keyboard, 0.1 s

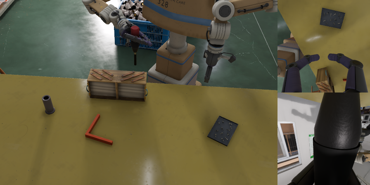R 21 647 944, 47 -1 -89, 89 0 47, 0, tips 0 23 143, 0 30 158. L 307 780 892, 0 100 0, -35 0 -94, 20, tips 0 19 130, 0 -18 130. Base. Camera 1781, 1 70 71, 100 -1 0

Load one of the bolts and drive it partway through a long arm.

R> a1 r2 s3 L> d4 f8 s2 q4 x4 index 0 2 0
